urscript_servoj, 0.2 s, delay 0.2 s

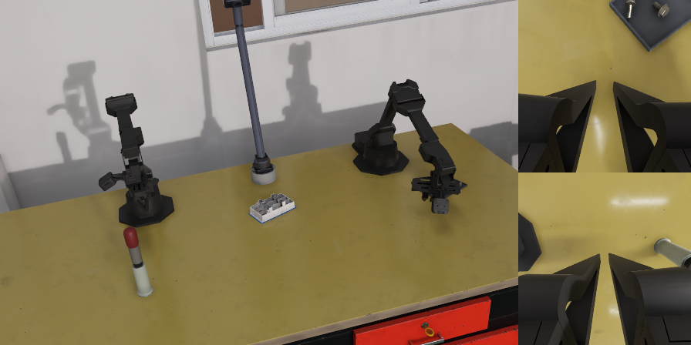R joints 3 -12 110 0 82 91, 353 -454 188, 0 0 -100, 100 4 0, 9. L joints 1 33 82 -1 96 -19, 443 470 49, -50 2 -87, 30 94 -15, 18. Camera 1875 -343 1095, -86 15 -49, 23 97 -10
servoj([0.0554, -0.2076, 1.9175, 0.0014, 1.4298, 1.5828]) # right
rq_move(220) # right
servoj([0.0094, 0.5684, 1.4260, -0.0164, 1.6709, -0.3384]) # left
rq_move(184) # left

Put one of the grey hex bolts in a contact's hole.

servoj([-0.2273, 0.5769, 1.4599, -0.0125, 1.7335, -0.1088]) # left
